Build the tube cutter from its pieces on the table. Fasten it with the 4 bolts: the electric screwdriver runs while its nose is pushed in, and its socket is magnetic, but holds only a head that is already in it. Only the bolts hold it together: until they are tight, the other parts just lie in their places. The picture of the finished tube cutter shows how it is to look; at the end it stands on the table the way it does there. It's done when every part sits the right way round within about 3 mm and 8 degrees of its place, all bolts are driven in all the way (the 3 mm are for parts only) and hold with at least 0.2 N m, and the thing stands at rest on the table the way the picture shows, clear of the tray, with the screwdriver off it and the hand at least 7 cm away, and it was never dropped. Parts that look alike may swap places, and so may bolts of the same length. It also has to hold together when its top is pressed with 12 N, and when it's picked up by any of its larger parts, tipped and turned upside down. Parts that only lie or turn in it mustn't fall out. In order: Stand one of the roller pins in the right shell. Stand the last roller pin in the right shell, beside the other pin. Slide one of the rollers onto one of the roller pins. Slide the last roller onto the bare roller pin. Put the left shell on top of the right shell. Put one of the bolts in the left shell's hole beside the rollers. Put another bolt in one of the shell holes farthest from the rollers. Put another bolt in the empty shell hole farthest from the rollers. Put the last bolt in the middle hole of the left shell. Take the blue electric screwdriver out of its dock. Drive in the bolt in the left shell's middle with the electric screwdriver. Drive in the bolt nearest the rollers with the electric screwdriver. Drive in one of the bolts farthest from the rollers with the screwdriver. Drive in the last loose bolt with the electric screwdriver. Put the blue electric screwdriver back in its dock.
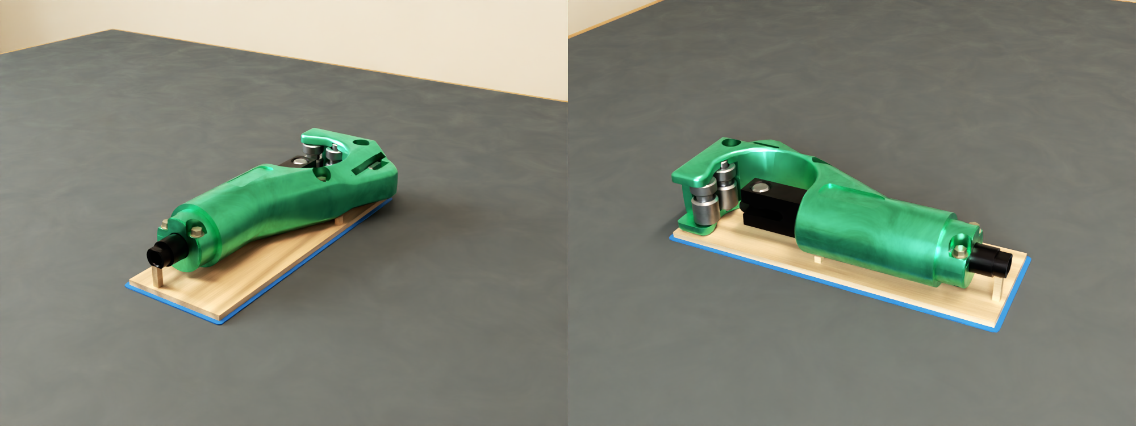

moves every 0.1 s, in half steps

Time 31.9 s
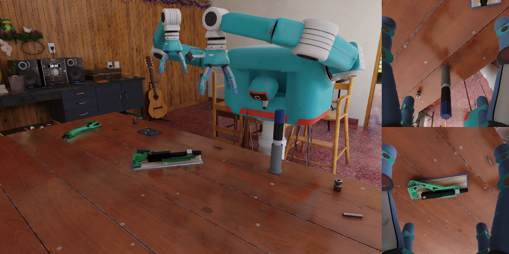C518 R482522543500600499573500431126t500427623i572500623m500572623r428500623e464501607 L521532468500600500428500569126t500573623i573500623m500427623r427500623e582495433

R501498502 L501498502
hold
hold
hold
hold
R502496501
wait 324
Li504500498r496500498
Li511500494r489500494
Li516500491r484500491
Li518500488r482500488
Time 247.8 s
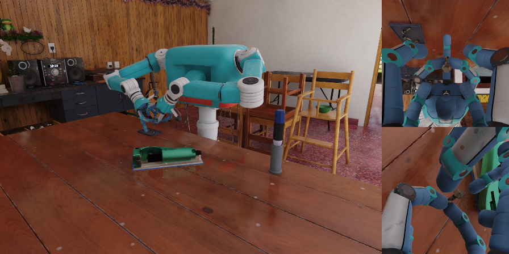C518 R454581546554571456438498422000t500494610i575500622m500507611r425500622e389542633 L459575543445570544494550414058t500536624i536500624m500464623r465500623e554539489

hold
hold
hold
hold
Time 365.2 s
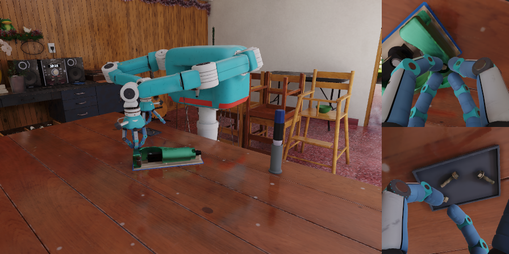C518 R439598595499600500475500403011t500488611i596500609m500512611r405500610e385533641 L444591495500600502405500468014t500514623i513500623m500487623r486500623e514525507

L508496506
hold
hold
hold
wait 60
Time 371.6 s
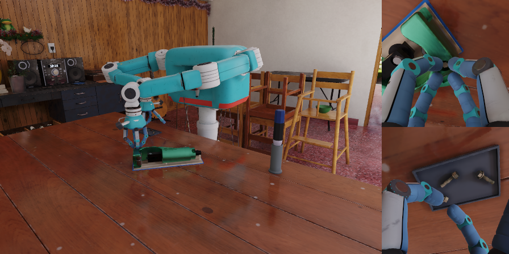C518 R439598595499600500475500403011t500488611i596500609m500512611r405500610e385533641 L445591496500600502405500468014t500514623i513500623m500487623r486500623e515525506

L501486502t500504500i505500500m500495500r496500500
L501468502
L501458502t500504500r495500500
L501458502r497500500
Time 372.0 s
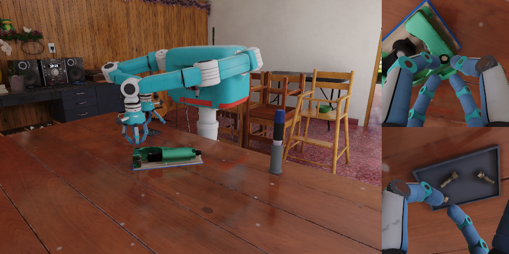C518 R439598595499600500475500403011t500488611i596500609m500512611r405500610e385533641 L445587496500600502405500468021t500517623i517500623m500483623r484500623e516522505

L501468502
Li501500500m500499500
L502494501
hold
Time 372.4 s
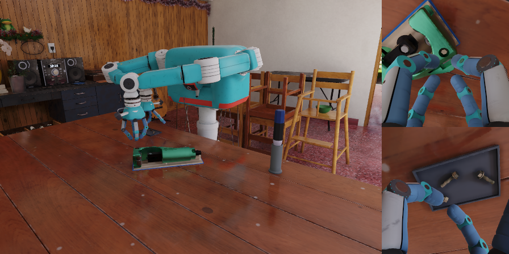C518 R439598595499600500475500403011t500488611i596500609m500512611r405500610e385533641 L445582496500600502405500468024t500519623i518500623m500481623r481500623e516520505

hold
B500500499
R501496504 L495496506 B500500492
R500496513500504500500 L485496513500504500500 B500500481
